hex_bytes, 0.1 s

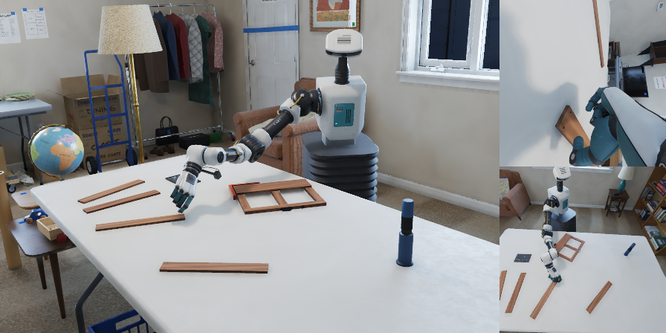R -288 658 1659, -57 81 -14, 24 0 -97, 30, tips 16 16 107, 16 78 107, 6 43 74, -10 40 66, -21 39 60. Base. Camera 692, -1 29 96, 100 4 0

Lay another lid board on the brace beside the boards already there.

8377F5850800800800AFD800800800800800800800800800800800800800800800800800800
